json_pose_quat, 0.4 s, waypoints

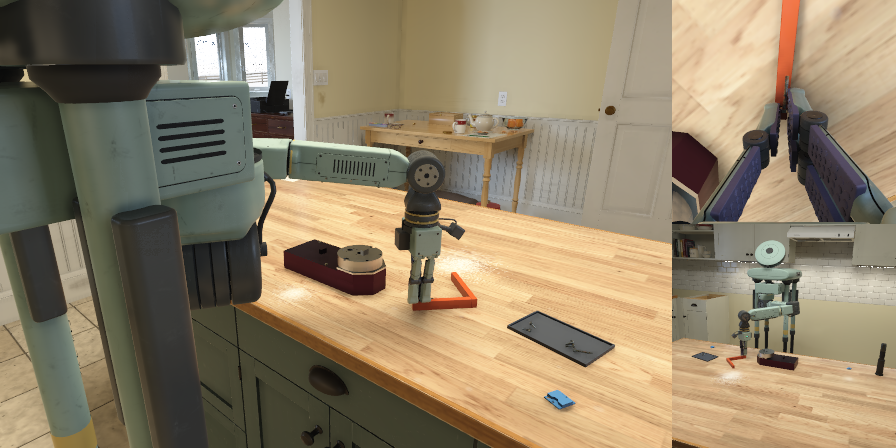R 706 42 799, 1 0 -100, -60 -80 -1, 6. Base. Camera -3 -406 1222, 69 65 -32, 68 -73 -1
{"arm": {"position": [0.706, 0.042, 0.799], "rotation": [0.002, -0.948, 0.319, -0.003], "gripper": 0.006}, "base": [0.000, 0.000, 0.000]}

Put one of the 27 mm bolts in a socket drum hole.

{"arm": {"gripper": 0.021}}
